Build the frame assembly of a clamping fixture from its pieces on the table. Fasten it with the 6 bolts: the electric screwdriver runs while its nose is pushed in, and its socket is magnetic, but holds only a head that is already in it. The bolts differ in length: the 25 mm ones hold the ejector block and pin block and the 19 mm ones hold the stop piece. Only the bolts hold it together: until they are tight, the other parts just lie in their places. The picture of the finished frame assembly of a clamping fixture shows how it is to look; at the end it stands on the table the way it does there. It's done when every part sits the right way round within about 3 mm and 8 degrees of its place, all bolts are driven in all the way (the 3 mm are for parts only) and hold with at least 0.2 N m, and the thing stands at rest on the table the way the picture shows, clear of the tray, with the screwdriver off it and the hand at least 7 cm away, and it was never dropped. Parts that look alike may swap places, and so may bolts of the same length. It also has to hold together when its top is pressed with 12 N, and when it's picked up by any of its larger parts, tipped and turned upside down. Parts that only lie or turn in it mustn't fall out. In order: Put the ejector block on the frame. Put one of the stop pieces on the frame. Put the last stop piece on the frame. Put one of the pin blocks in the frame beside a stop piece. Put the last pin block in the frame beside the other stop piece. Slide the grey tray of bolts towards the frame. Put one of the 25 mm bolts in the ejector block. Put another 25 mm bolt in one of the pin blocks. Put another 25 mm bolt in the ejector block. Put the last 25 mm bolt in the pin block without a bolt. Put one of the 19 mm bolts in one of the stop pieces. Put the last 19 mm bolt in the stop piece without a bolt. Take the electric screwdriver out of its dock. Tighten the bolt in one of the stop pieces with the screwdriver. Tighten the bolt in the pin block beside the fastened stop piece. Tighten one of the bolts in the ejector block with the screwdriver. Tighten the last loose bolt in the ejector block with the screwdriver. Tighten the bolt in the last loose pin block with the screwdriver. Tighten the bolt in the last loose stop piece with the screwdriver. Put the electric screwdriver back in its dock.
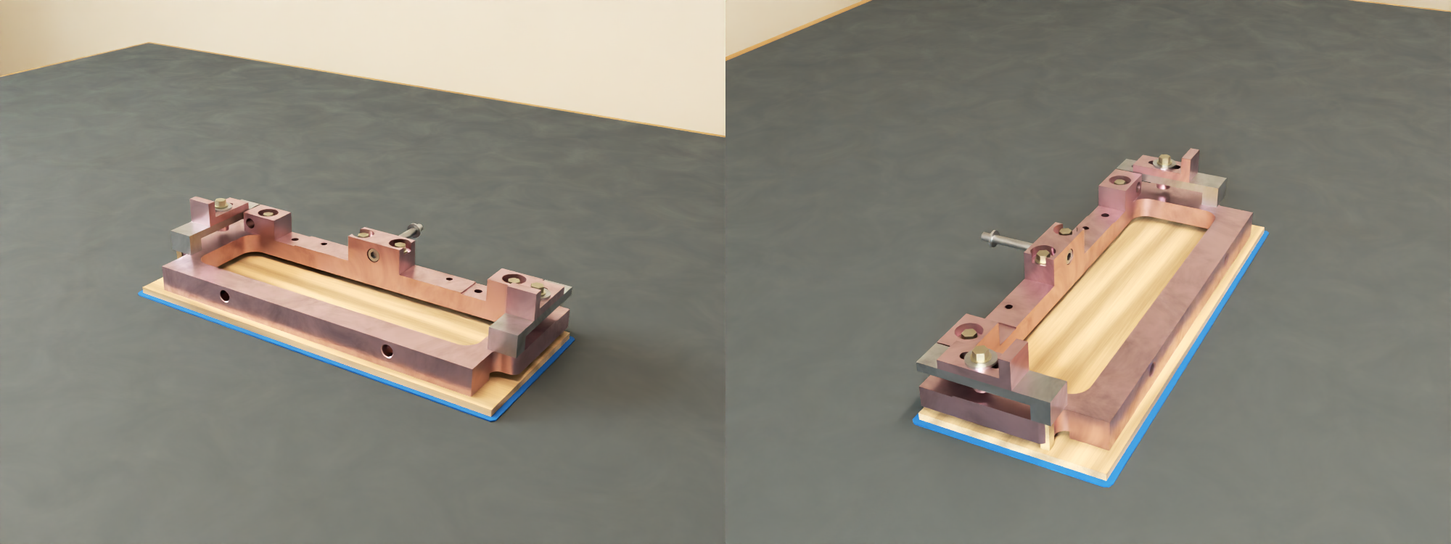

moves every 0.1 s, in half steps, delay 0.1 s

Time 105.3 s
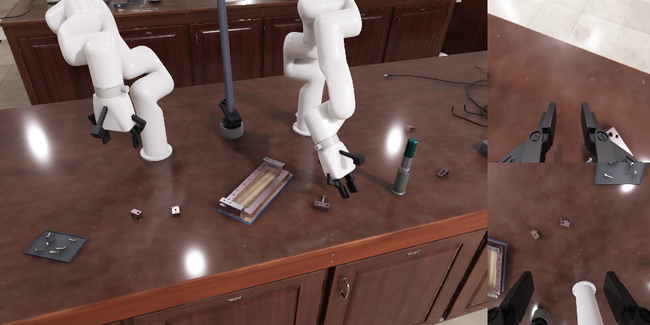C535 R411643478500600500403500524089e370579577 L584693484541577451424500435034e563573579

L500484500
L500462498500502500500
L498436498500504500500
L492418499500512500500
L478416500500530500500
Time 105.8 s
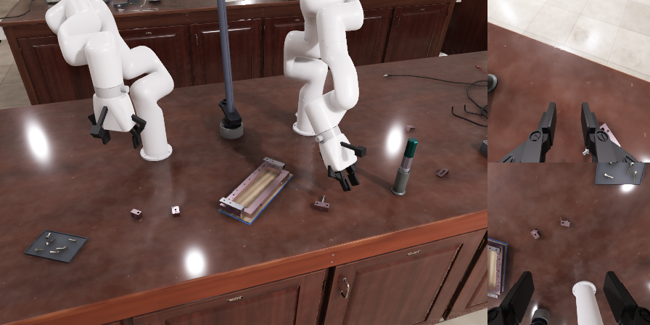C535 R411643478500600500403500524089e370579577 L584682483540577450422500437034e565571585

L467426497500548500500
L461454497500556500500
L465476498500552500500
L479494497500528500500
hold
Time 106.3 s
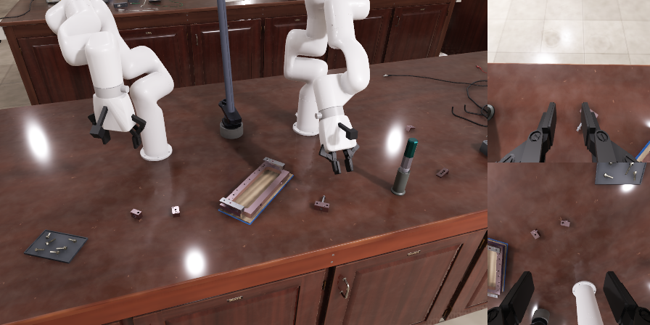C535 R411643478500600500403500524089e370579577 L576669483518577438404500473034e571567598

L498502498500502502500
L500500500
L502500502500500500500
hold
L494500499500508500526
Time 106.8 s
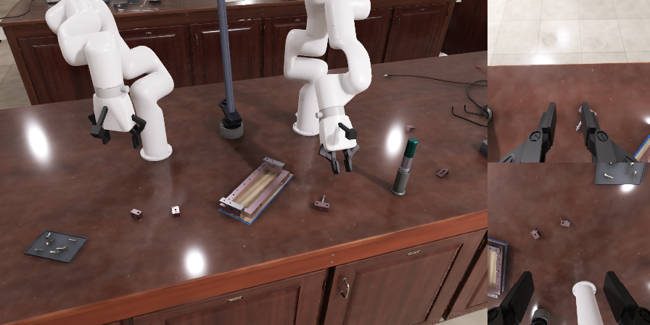C535 R411643478500600500403500524089e370579577 L576669483516577438403500474034e571567598

L477504498500530500500e474504478
L463514498500550500500e437512452
L457522499500558500500e398526426
L455534499498562498500
L472552493496550499500
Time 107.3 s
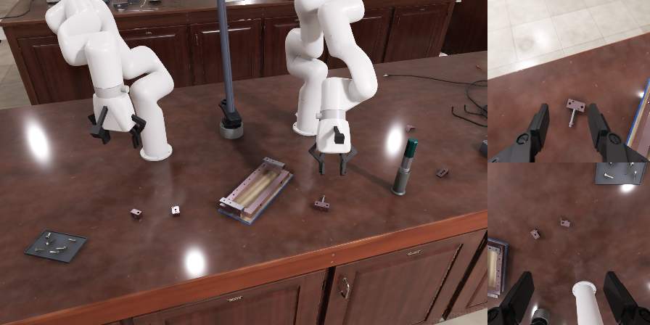C535 R411643478500600500403500524089e370579577 L567674484494578438400500509058e562570589

L479574493498534502500
L486588500498520502500
L496580503
L500558502
L502538502
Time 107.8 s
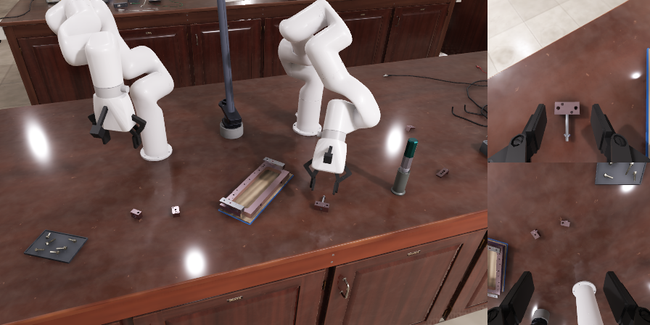C535 R411643478500600500403500524089e370579577 L563691482480577439405500531060e547585567

L500518500
hold
L502500500500500500500
hold
L500500500
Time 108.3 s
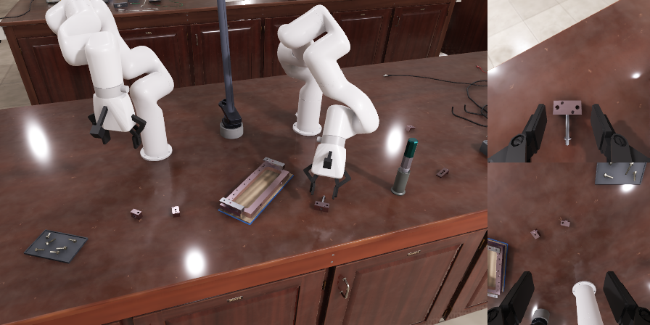C535 R411643478500600500403500524089e370579577 L564695483480577439405500531060e546588563

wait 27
L500502500
L502510498
L501520496
L499530496
L500532498
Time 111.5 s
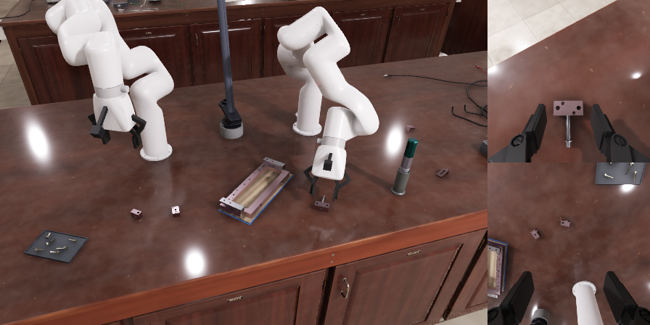C535 R411643478500600500403500524089e370579577 L564697482480577439405500531060e546590561

L502528498e488528480
L500516498
L498508500
hold
hold
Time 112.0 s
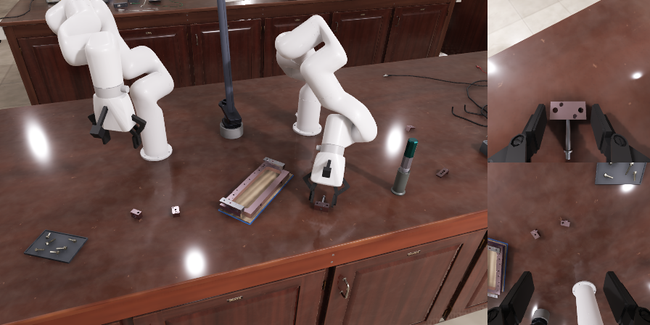C535 R411643478500600500403500524089e370579577 L564702482480577439405500532060e544595557

L500500500500500500460
L500500500500500500460
L500500500500500500460
L500500500500500500460
L500500500500500500460
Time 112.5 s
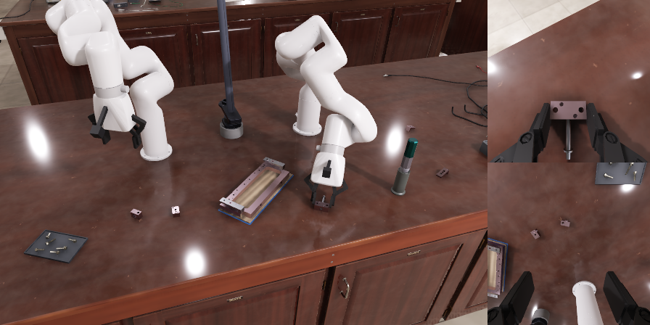C535 R411643478500600500403500524089e370579577 L564703482480577439405500531046e544596557

L500500500500500500490
L500500500500500500490
L500500500500500500490
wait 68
L500498500
L500488498
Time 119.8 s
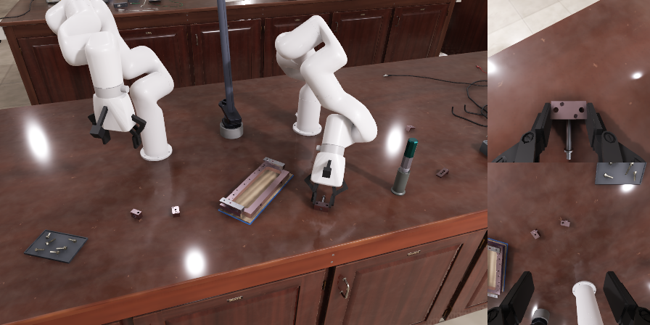C535 R411643478500600500403500524089e370579577 L564703482480577439405500531046e544596557

L500472500500498500500
L503448506504488499500
L503436518508474499500
L505448530514458498500
L507472539518448497500
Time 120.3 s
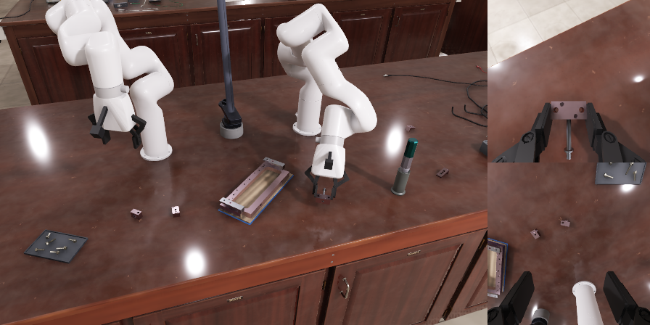C535 R411643478500600500403500524089e370579577 L564693483485578439403499523046e546585567

L505488544518442499500
L504496546518440501500
L504500548518442501500
L504500548517442503500
L504498548517442505500
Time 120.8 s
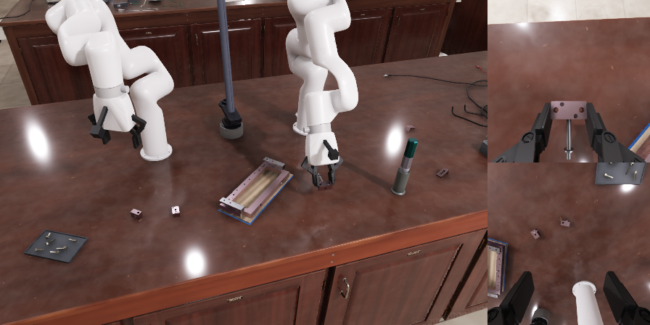C535 R411643478500600500403500524089e370579577 L566689494513586451404499473046e556570590

L502496548517442507500
L499494545516442509500
L499496545514440510500
L499496543512442512500
L499496543510444512500
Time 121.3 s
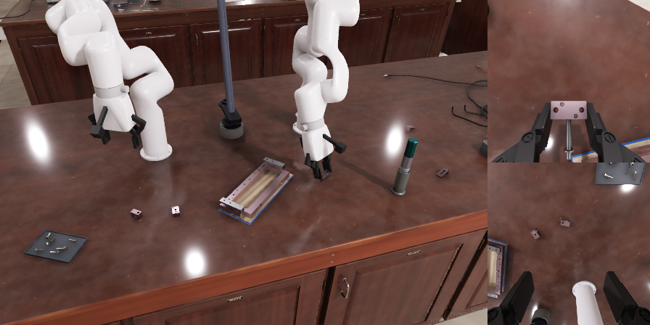C535 R411643478500600500403500524089e370579577 L566689506526593475432499427046e571567598

L501496542509442515500
L499496543509442515500
L501498540507442517500
L498498537505442517500e539504516
L499498533503442516500
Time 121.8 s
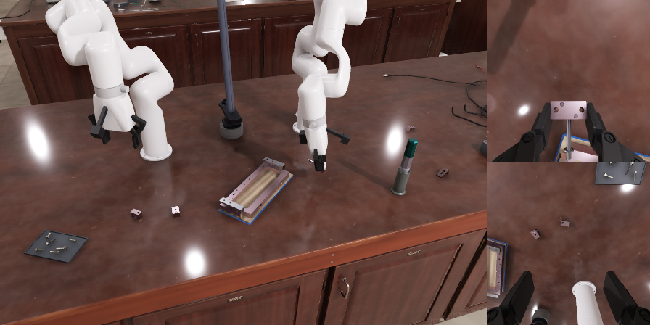C535 R411643478500600500403500524089e370579577 L566688517521598494478499403046e579567602

L497496529501442516500
L496498525499444516500
L497498519497444517500
L494498515495444517500
L494498513492442515500
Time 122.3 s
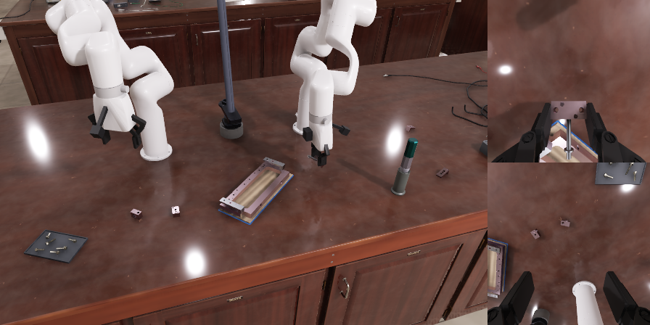C535 R411643478500600500403500524089e370579577 L566687524506600501530499405046e588569608

L491500510492442515500
L491500506490444514500e517506526
L492500501488442512500
L490500500488444510500
L487500496485444509500
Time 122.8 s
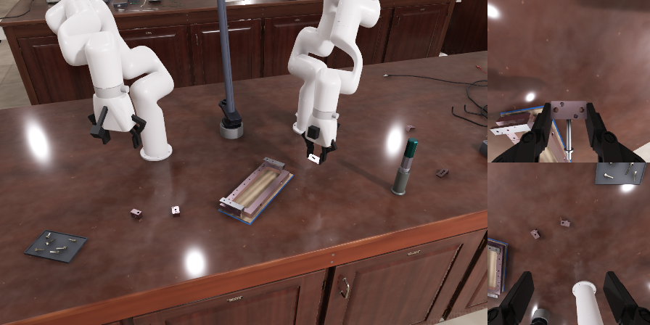C535 R411643478500600500403500524089e370579577 L564687526494600493575499434046e592570615

L488500490485444509500
L488502488485444507500
L487502486483444505500
L485504482482442501500
L486504476484444501500
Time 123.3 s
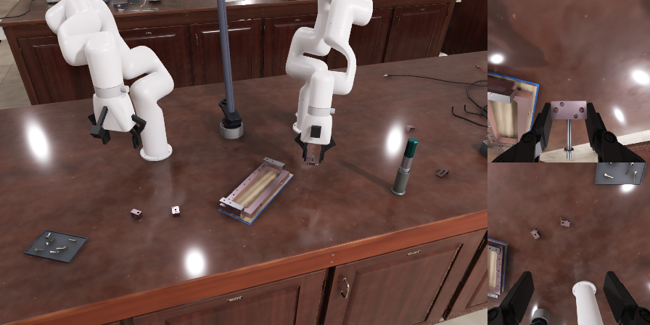C535 R411643478500600500403500524089e370579577 L560687524496597476598499481046e585568618

L482504475484444501500
L483502472482442499500
L482502468483442495500
L481502463485442494500
L481502461486442492500
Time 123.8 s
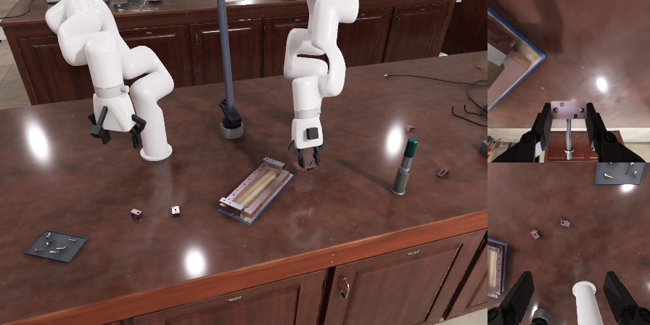C535 R411643478500600500403500524089e370579577 L556688517513592463594500533046e572566610

L481502461486442490500
L478502463486442488500
L481502463487442486500
L482502465489442486500
L484504466491442485500e450526431
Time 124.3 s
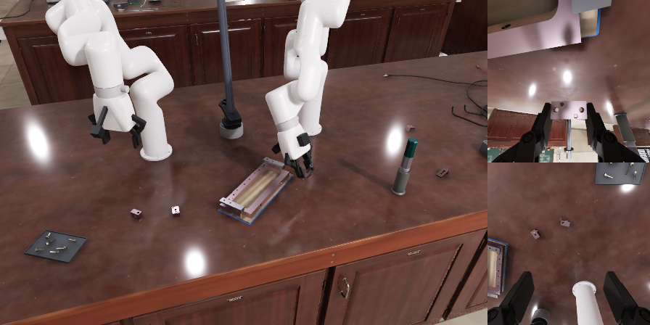C535 R411643478500600500403500524089e370579577 L551689506540585466565499576046e564568595

L480504467491442483500
L480502465493440481500
L480502467497440482500
L481502469499442482500
L480504467501442482500
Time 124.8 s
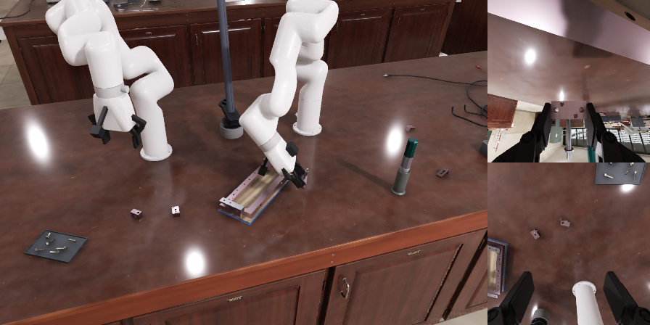C535 R411643478500600500403500524089e370579577 L546690497564576489517500599046e550578576

L479508469501444484500
L481516469503446483500
L481528473506450485500
L489544486505470491500
L497550492501488496500
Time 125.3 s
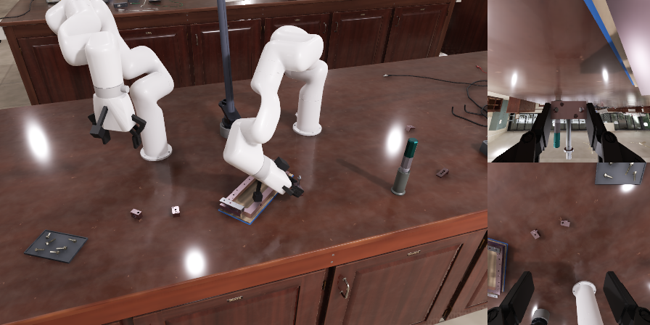C535 R411643478500600500403500524089e370579577 L541694489571565525468499595046e537601556

L499540496
L500522498
L500506498
hold
hold
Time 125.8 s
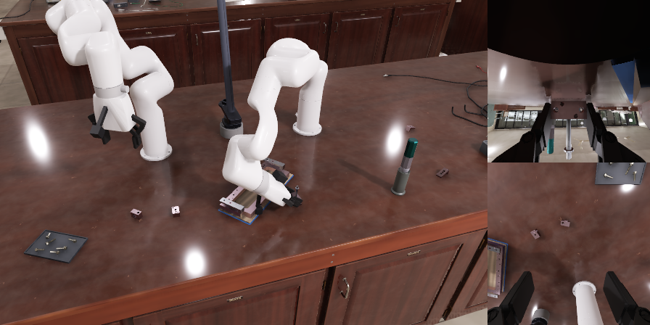C535 R411643478500600500403500524089e370579577 L541702488571564529462500593046e535609552

hold
L500500500
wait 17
L500500500500500500514
hold
hold
hold
hold
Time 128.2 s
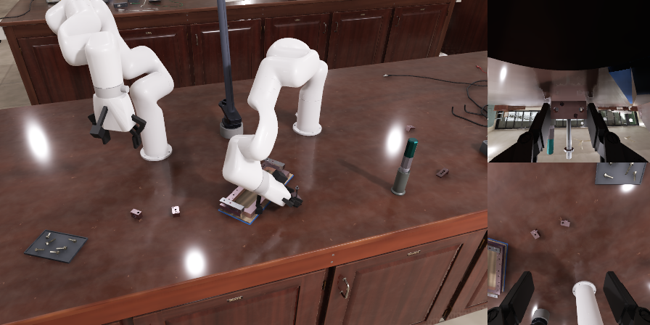C535 R411643478500600500403500524089e370579577 L541703488571564529463500593054e535609552

hold
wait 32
L500498500
L500488500
L502474500499500504500
L504464501493500517500
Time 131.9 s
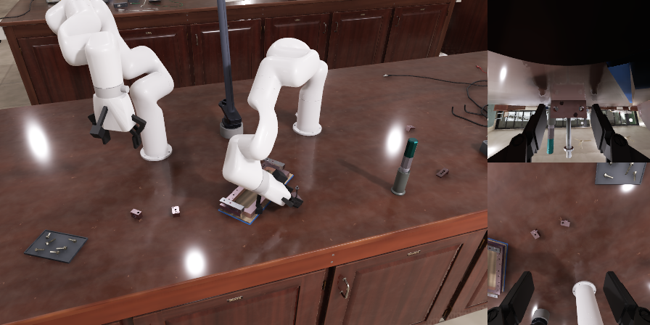C535 R411643478500600500403500524089e370579577 L541702488571564529463499593060e535608553

L507462503487500533500
L507474503481498544500
L505488503480500552500
L509496503479500554500
L506496501477498557500
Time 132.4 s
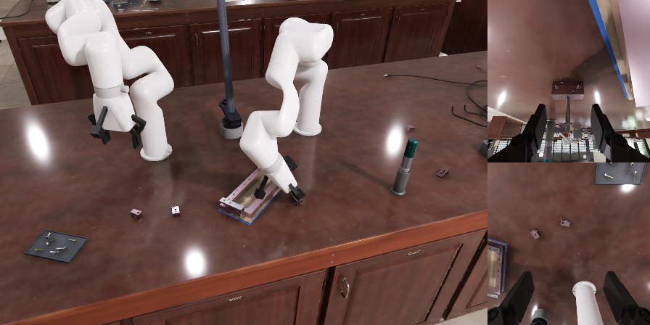C535 R411643478500600500403500524089e370579577 L542695489549585520463499593060e547589562

L503498506477500557500
L507494503477500557500
L505494503477500557500
L507494503477498557500
L509494503477500557500
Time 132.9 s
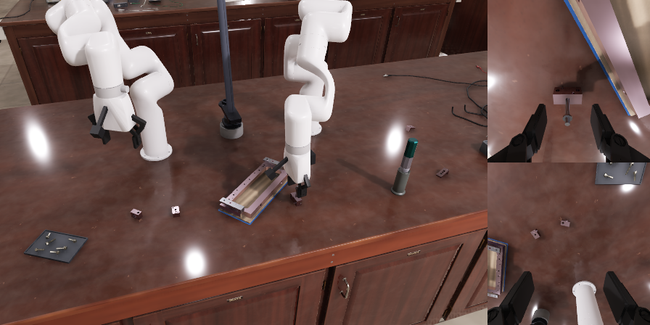C535 R411643478500600500403500524089e370579577 L543693489502600501463500593060e563575575

L511494502477500557500
L508498501480498552500
L506502501481498546500
L504512501487500531500
L502522502494500515500
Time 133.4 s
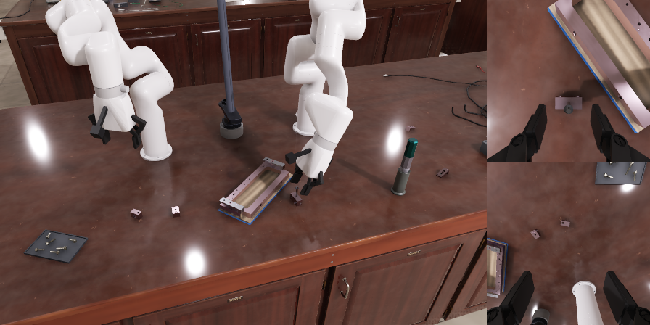C535 R411643478500600500403500524089e370579577 L545692490457589483462500593060e572573580

L498514500497500507500
L504506499
hold
hold
hold
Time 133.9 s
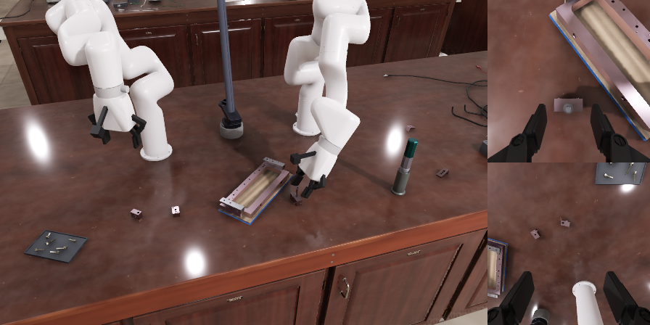C535 R411643478500600500403500524089e370579577 L546695490451585480462500593060e574574578

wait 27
L500506500
L500514498
L498526498
L498532498
L500532502
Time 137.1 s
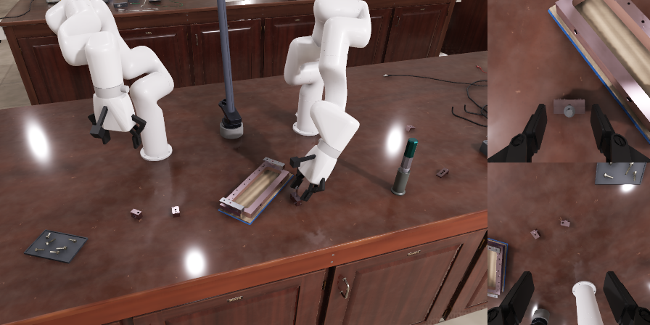C535 R411643478500600500403500524089e370579577 L545699490451585480462500593060e575575576

L500526500
L500514500
hold
hold
L500500500502500500460
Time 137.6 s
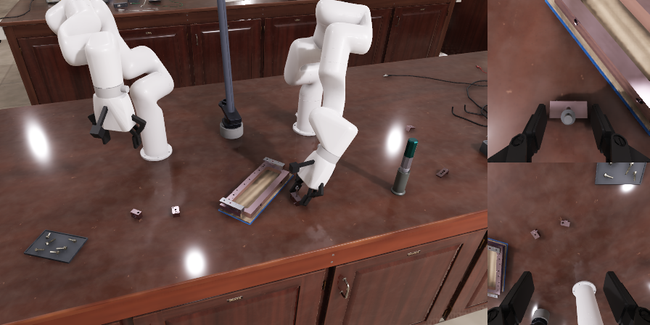C535 R411643478500600500403500524089e370579577 L545703490451585480462500593060e576577572

L500500500500500500460
L500500500500500500460
L500502502500500500460
L500500500500500500490
L500500500500500500490
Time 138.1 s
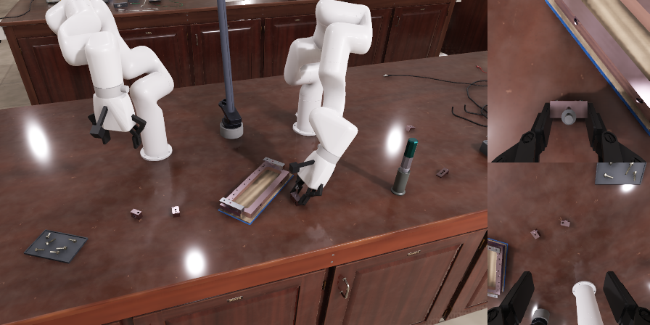C535 R411643478500600500403500524089e370579577 L545703490451585480462500593046e576577572

L500500500500500500490
hold
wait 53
L500488500
L498474500
L489450504503506491500
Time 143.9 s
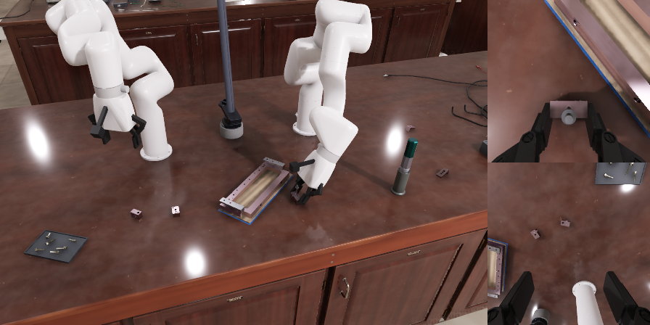C535 R411643478500600500403500524089e370579577 L545701490451585480462500593046e576577572

L478440514509514480500
L462444517510522466500
L457468522513528455500
L447486523512532451500
L451496523510530450500
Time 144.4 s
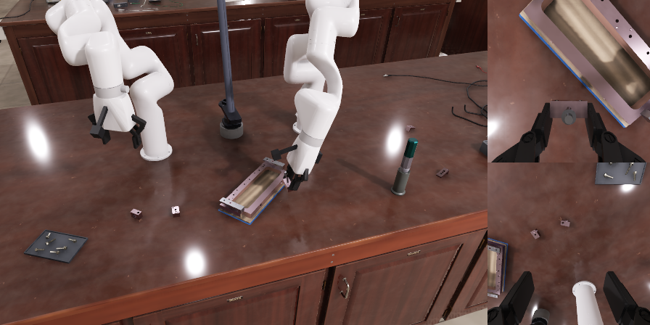C535 R411643478500600500403500524089e370579577 L537690494473596494479500598046e568572582

L449498523507530448500
L451498524503532447500
L449496523499532447500
L449498523497532448500
L450498519493530448500
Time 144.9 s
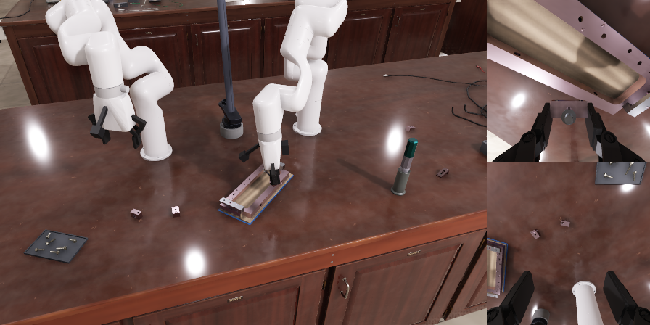C535 R411643478500600500403500524089e370579577 L524689500519598499507500600046e559573580

L447498521491532447500
L445498522489532447500
L445496524485532450500
L445494522483532450500
L444496520479532451500
